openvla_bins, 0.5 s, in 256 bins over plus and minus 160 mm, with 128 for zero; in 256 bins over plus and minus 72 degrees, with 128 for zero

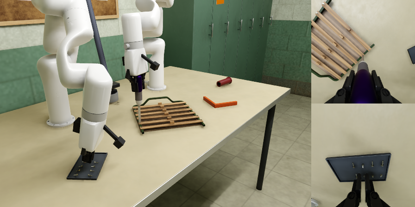R -220 167 833, -23 87 43, -17 40 -90, 8. L -73 -78 1059, 8 94 32, -54 31 -78, 36. Camera 512, -2 -93 -37

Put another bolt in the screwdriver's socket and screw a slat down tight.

128 128 128 128 128 128 26 128 129 127 128 128 128 0
